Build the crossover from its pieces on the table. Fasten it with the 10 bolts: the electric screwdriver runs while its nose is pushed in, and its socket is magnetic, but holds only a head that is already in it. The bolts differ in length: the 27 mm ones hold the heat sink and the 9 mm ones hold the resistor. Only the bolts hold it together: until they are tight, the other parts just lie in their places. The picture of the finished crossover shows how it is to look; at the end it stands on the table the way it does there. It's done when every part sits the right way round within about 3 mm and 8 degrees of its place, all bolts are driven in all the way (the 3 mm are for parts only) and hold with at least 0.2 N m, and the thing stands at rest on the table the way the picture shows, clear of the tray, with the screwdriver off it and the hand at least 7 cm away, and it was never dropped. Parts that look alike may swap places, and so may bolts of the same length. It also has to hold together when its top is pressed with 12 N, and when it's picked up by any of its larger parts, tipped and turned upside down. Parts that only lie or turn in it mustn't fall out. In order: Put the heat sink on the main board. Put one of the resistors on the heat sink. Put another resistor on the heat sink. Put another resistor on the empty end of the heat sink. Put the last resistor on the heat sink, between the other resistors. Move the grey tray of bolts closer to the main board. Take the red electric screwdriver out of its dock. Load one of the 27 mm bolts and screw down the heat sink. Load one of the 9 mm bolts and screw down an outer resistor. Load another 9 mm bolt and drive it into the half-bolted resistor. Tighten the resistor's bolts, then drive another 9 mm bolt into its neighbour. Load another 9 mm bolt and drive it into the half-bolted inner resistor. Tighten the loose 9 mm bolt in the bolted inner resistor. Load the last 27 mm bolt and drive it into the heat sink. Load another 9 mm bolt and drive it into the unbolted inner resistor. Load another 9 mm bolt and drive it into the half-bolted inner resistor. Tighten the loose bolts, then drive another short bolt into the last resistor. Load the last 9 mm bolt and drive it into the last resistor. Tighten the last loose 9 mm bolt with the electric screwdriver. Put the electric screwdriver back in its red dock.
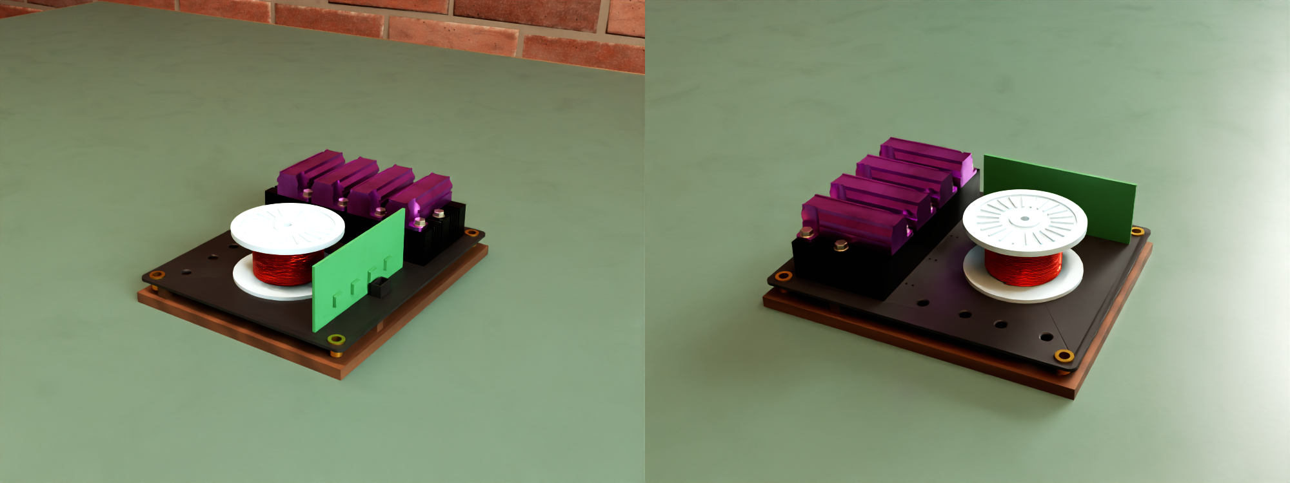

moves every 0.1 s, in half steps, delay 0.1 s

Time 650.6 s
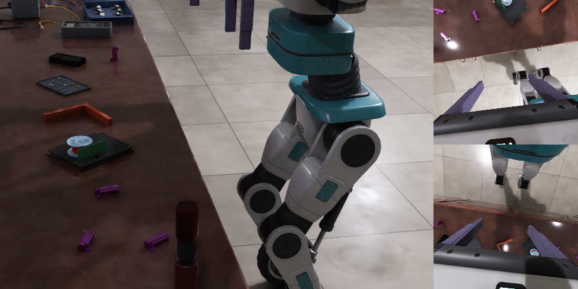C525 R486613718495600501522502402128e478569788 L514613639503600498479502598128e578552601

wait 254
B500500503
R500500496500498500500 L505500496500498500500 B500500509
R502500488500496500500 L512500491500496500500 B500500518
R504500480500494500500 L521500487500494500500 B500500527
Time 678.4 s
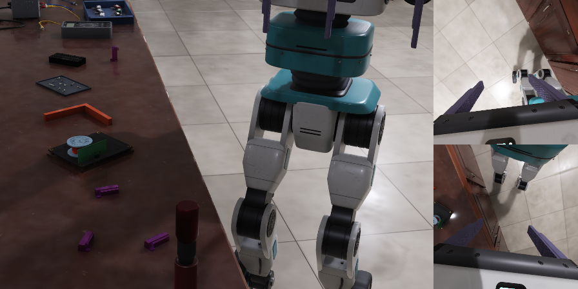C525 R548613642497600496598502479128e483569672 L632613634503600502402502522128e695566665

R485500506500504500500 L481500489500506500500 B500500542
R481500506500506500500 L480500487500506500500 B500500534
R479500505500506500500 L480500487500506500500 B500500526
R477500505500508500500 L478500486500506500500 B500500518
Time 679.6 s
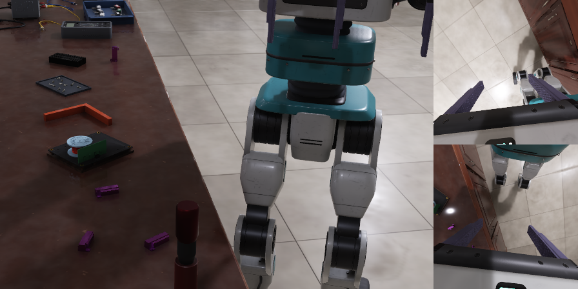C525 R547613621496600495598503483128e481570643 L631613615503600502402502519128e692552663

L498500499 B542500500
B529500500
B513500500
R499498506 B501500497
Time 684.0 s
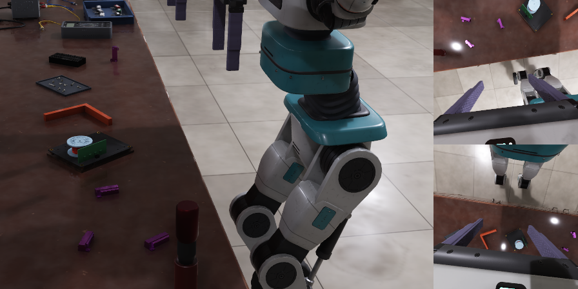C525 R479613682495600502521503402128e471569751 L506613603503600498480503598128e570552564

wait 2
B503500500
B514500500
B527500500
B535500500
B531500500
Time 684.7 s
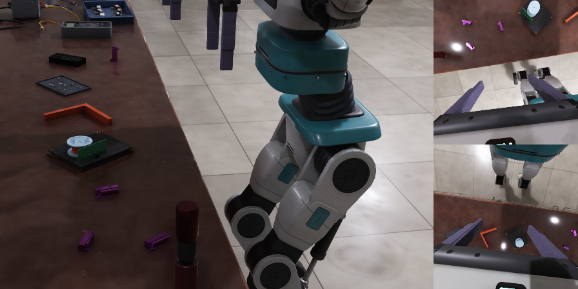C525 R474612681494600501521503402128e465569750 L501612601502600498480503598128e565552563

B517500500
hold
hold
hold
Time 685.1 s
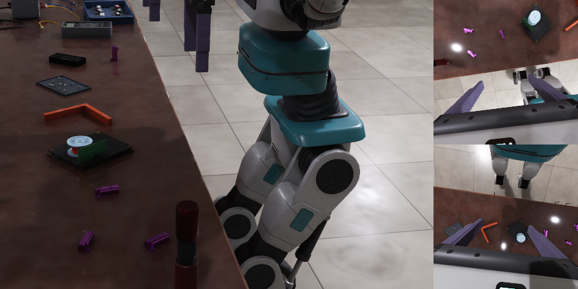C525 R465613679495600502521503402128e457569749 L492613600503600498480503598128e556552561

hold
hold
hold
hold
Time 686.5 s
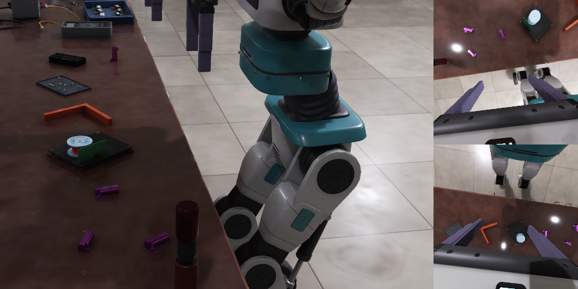C525 R465613679495600501521503402128e457570749 L492613600502600498480503598128e556552561

R500544500e501548498 L500544500e501548503
R500550500e501552498 L500552500e501554503
R500560500e503560499 L500560500e501564503
R500566500e503566499 L498564499e501570503
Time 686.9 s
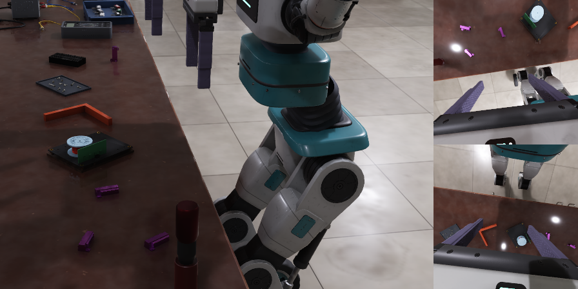C525 R465625679494600502521503402128e456583749 L492625600502600498480503598128e556565560

R500566500e504568500 L500564500e502572508
R500562500e507564499 L500562500e505570512
R500556500e509560500 L500558500e507568516
R500548500e512552500 L499548502e508562518
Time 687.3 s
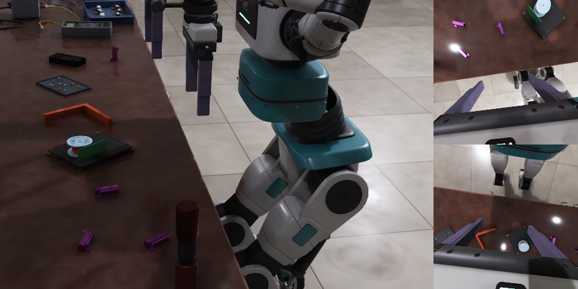C525 R465638679495600501521503402128e455594749 L492638600502600498480502598128e556575559

R500538500e513540501 L499536502e507552520
R500524500e513528501 L500524500e509538521
R500510500e512514500 L500512500e507524520
R500502500
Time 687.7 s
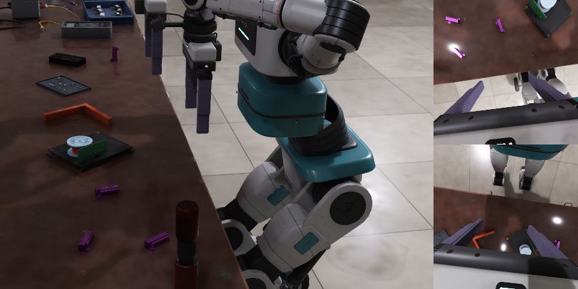C525 R465646679495600501521503402128e456603749 L492646600502600498480502598128e556584559

hold
hold
hold
hold
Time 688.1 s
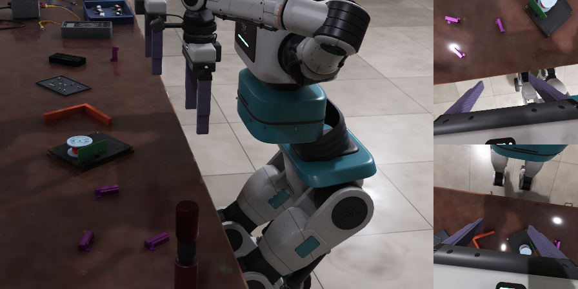C525 R465646679494600502521503402128e456603749 L492646600502600498480503598128e556585560

hold
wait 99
L499500497
L498498495500498500500
L500498491501496503500
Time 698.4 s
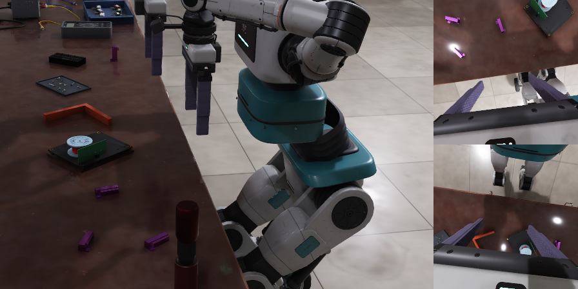C525 R465647679495600502521503402128e456603749 L492647599503600498480503598128e556585560

L501500487501494503500e515506497
L501500482501492503500
L500498479502492505500e523508496
L501500478503490506500
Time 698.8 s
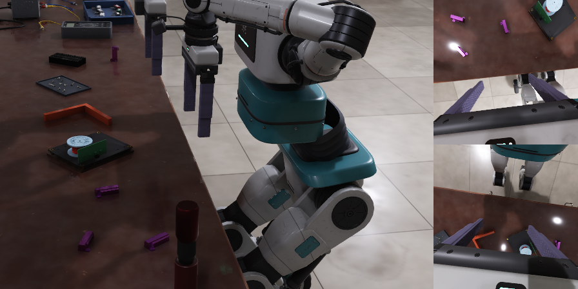C525 R465647679495600501521503402128e456603749 L492646596500600499475501597128e559587560

L502500476503488506500e528516495
L501502473503488506500e529514498
L500504470503488506500e528520495
L500506470503486506500e527528492
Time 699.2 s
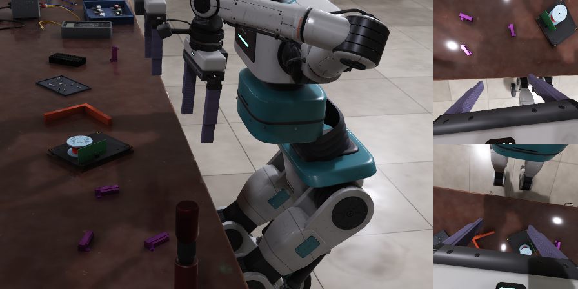C525 R465647679495600501521503402128e456603749 L493647590495600502467497594128e565591558

L499508472505486507500e527532492
L499510477507488508500e525534491
L496512477507488508500e524536490
L494516481508490507500
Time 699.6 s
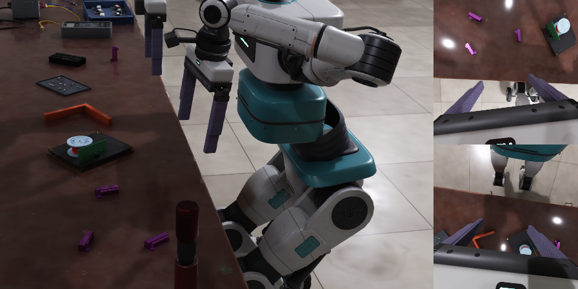C525 R465646679495600501521503402128e456603749 L493649584488599506458489590128e571598556

L492518486508492507500e512544491
L489518491510494508500
L486518497510494508500e500544491
L480520503508496507500e491550488
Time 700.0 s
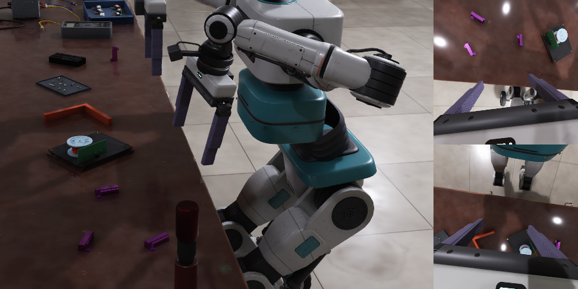C525 R465647679495600501521503402128e456603749 L491653582482598513453480586128e574608554

L475522509506500506500e482546490
L473520512506502506500e477542492
L471518516504504505500
L466514520502506505500e466530491
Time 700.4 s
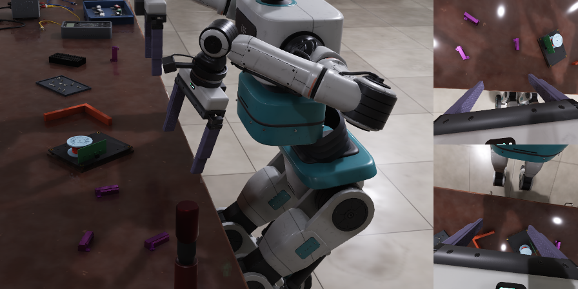C525 R465647679495600501521503402128e457604748 L484658584477596518455473585128e568621551

L464512524502508505500e466518495
L465510526499510506500e463512496
Re501506498 L465510526495510504500e459510496
L465504526495510504500e456502496
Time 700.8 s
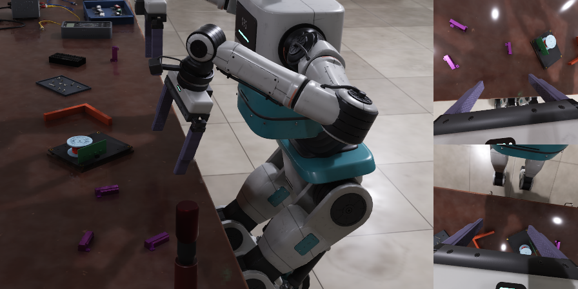C525 R465647679494600501521503402128e456602749 L477661589475595519462472588128e561625550

L460492528493510505500e446494498
L458490527488512505500e445482500
Re503506499 L466496520486510504500e456482501
L473498515486508504500e464480503
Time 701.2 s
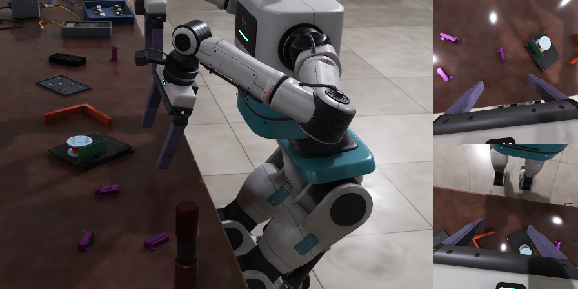C525 R465647679494600501521503402128e456602749 L469660594474595515469478592128e550623550

L473488512486508504500e464476503
Re503502499 L476488510486508504500e469472506
L479494505486506504500e476476507
Re504504500 L478490502486504504500e477476508
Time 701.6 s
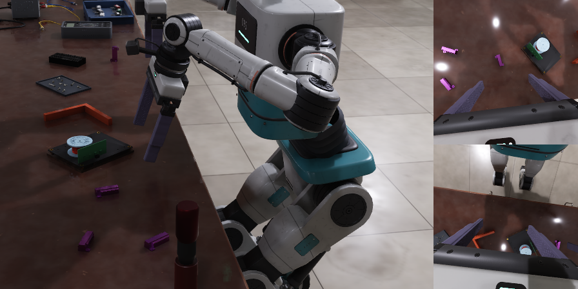C525 R465647679495600502521503402128e456604748 L464659597472596506475487596128e543618551

L484488500487504502500
L487490499487504502500e484474505
L489494496487504502500
L490492497489502503500e493478505
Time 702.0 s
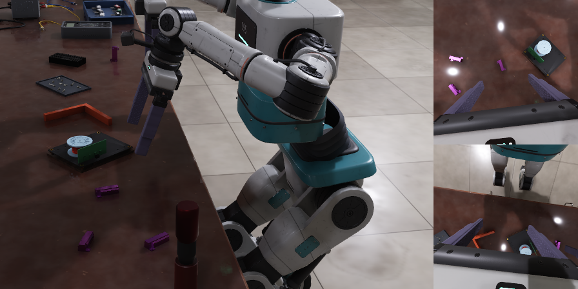C525 R465646679495600502521503402128e456603749 L461656597471596498478495597128e539614552

L491494495492500502500
L493492496493500501500
L495494497495502502500e496486503
hold
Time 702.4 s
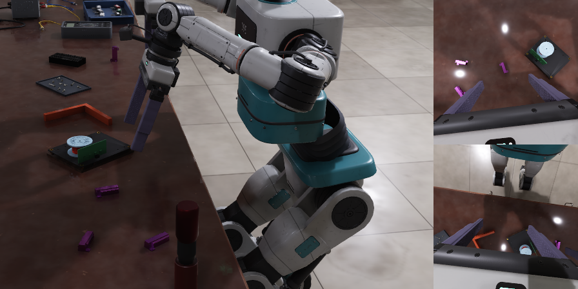C525 R465647679495600502521503402128e456603749 L459655596470595492479501598128e537610554

hold
hold
hold
hold
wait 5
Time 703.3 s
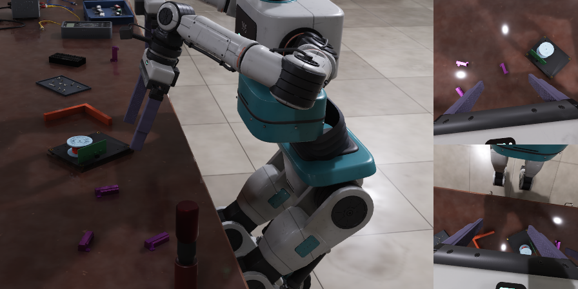C525 R465647679495600502521503402128e456603749 L459655596469595492479502598128e537609554

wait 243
R500500500500500500460
R496502507500502500460 L502502492499500497500
R490504518500504500460e505496521 L504506484501500494500
R481508535500510500500e509484542 L510512469504500484500
R470512550501516503460e515474561 L519514453505500471500
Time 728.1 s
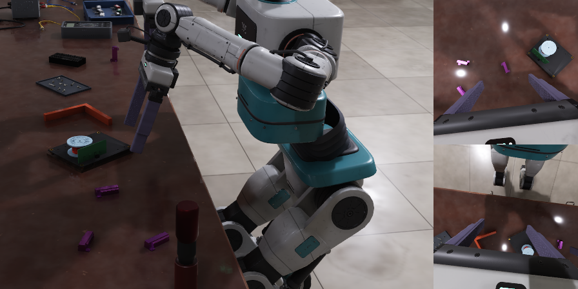C525 R463648683494600502517503402099e457601754 L460656592475597493479502598128e538610553

R461516567501526503473e526468578 L521516445507500463500
R453518586501536503500 L521520445508498461500
R449514593500544504500e525504587 L515516456504498472500
R448514595500550504500 L506508472501500487500
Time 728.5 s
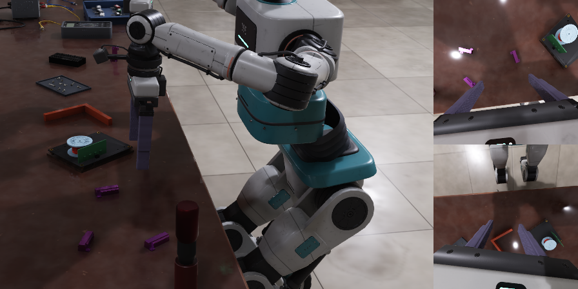C525 R453651700492600504491503400072e463598772 L463659581500600498479502598128e533610555

R449514593502554505500 L504504484
R447516592502558505500
R445514591501562507500
R446514594500564509500
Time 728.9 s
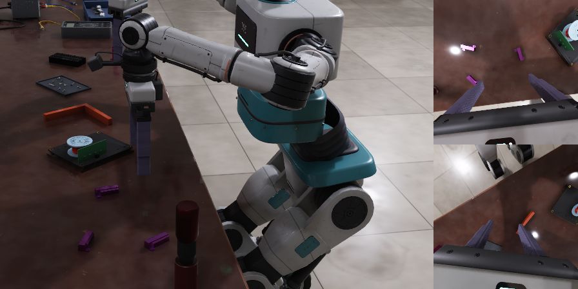C525 R442654717491599506454502411072e467602784 L464660578502600498479502598128e533610555

R448512595497566510500e538512555
R450512596497570510500
R451512594497572510500
R452512592495572509500
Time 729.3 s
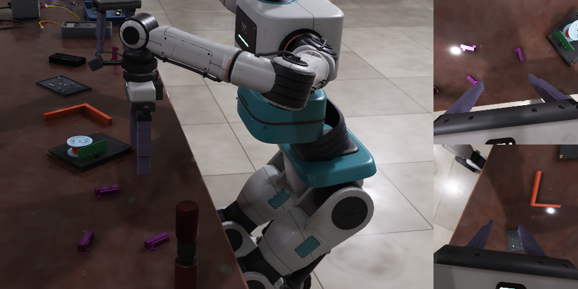C525 R430657738488599509416495447072e475605796 L464660579502600498479502598128e533610555

R450512591494574511500
R449512588493574512500
R448512586493574512500
R449510584491574513500
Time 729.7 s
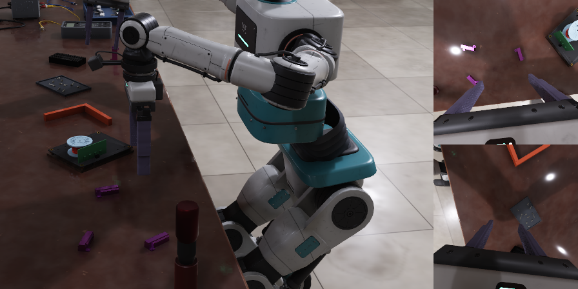C525 R418660757487599511401486501072e481610804 L464660579502600498479502598128e533610555

R452512583491574513500e518506517
R455514582491574513500
R455516582488574514500
R454518580487572516500
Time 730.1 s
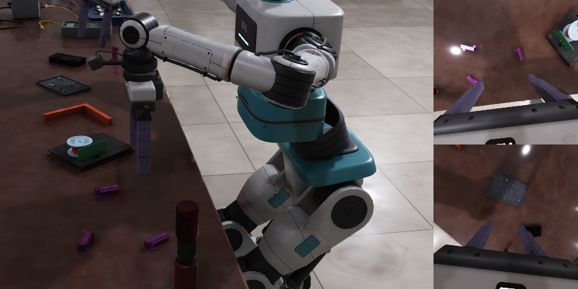C525 R404663778484598511424480562072e485612808 L464660579502600498479502598128e533609555

R453516577487572516500
R454516575487572516500
R458518573485572515500 L500500500
R459520571482572515500
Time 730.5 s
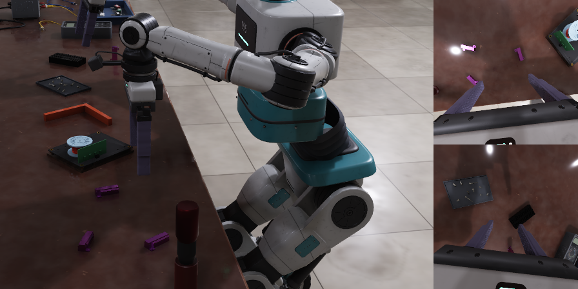C525 R394666794479597510465483592072e485614808 L464660579502600498479502598128e533610555

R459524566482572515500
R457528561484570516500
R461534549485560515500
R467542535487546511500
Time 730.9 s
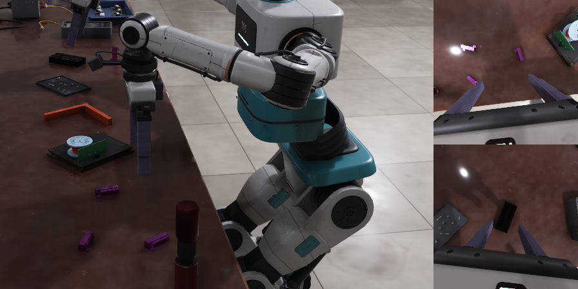C525 R384673811473596510524497597072e482617806 L464660579502600498479502598128e533610555

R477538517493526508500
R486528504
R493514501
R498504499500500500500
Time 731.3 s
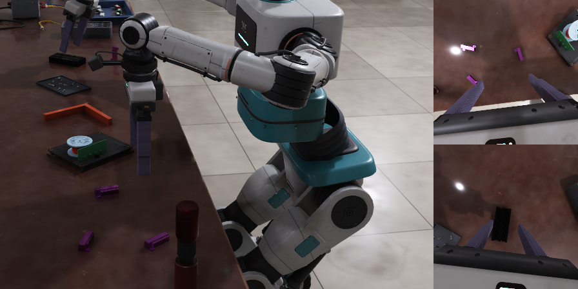C525 R381679814471595510535501594072e480619804 L464660579502600498479502598128e533610555

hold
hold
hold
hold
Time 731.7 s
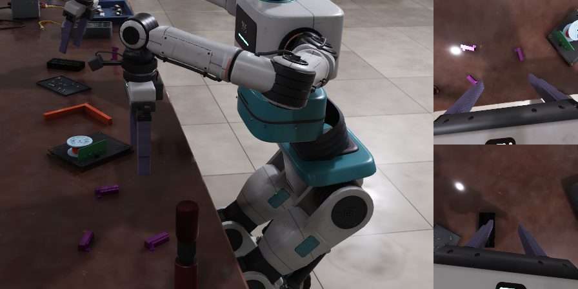C525 R381679814472595510536501593072e480619804 L464660579502600498479502598128e533610555

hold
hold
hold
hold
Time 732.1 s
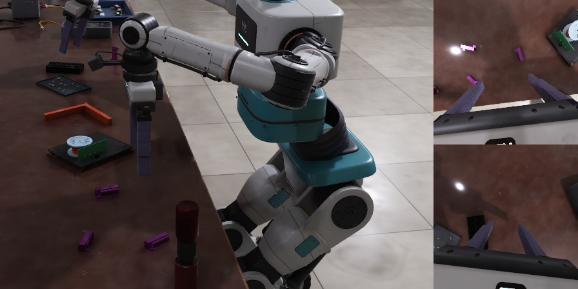C525 R381679814472595510535501593072e480619804 L464660579502600498479502598128e533610555

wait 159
R499498493500498500500
R500496484501496498500
R502488467500492496500
R504482452498486492500
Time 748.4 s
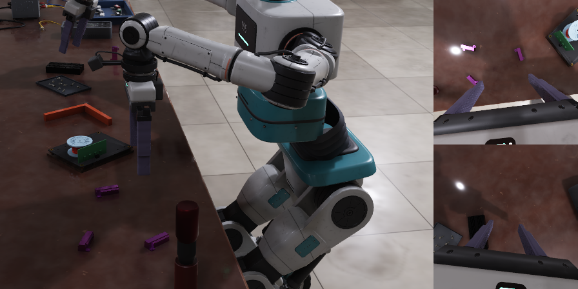C525 R381678811472596509533500594072e479619804 L464660579502600498479503598128e533609555

R506476435497476485500
R509476425494468481500
R506496439495470484500
R501518462496478486500
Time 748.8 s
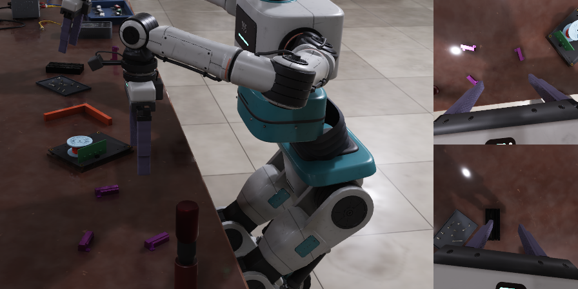C525 R382674798481598503517500598072e475617800 L464660579502600498479503598128e533609555

R497526480498488492500
R498520492
R500512500
hold
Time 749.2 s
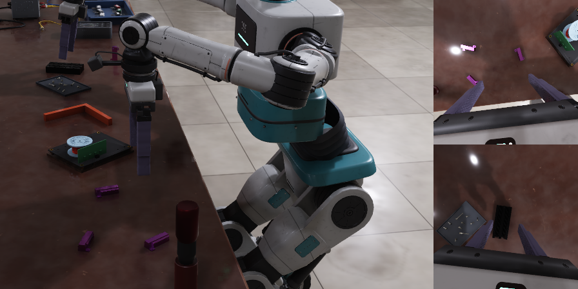C525 R382679792487599500507501600072e472618796 L464660579502600498479503598128e533609555

hold
hold
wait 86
R501504498
R500508496
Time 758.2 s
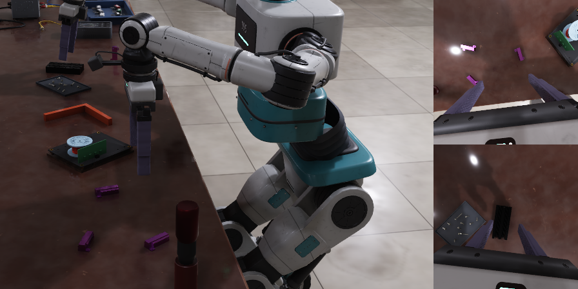C525 R382679792486599500507501600072e472618796 L464660579502600498479502598128e533609555

R499514493
R500520488
R500526488
R499530490
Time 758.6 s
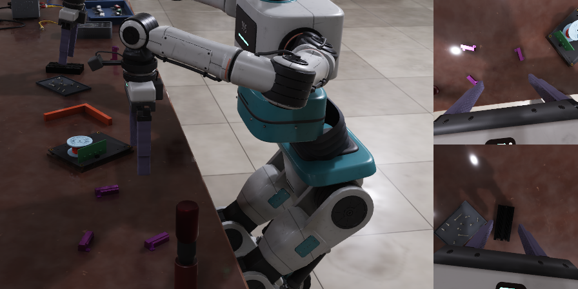C525 R382683791487599500507501600072e472619796 L464660579502600498479502598128e533609555

R498528495
R497524496
R496518498
R497512501
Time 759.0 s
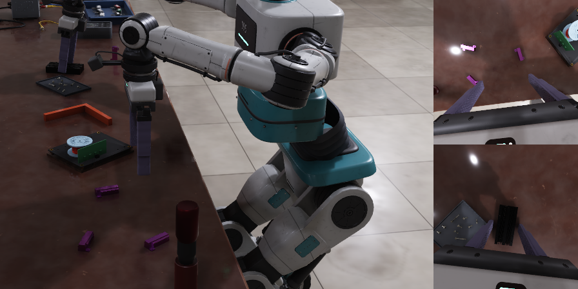C525 R382689789487599500507501600072e471622795 L464660579502600498479502598128e533609555

hold
hold
R500500500500500500466
hold
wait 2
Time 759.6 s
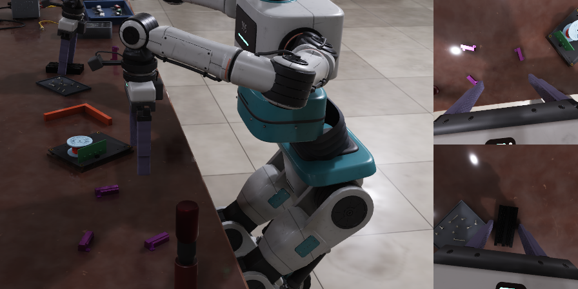C525 R381690790487599500507501600066e471622795 L464660579502600498479502598128e533610555

hold
hold
hold
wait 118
R500494500
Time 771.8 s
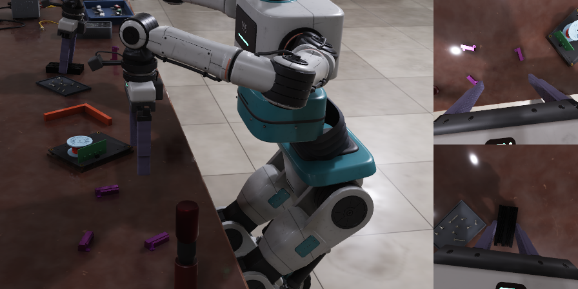C525 R382690790487599499507501600050e471622795 L464660579502600498479502598128e533609555

R500484500
R500468496500496500500
R505450487501488498500e501474498
R512444466504474497500
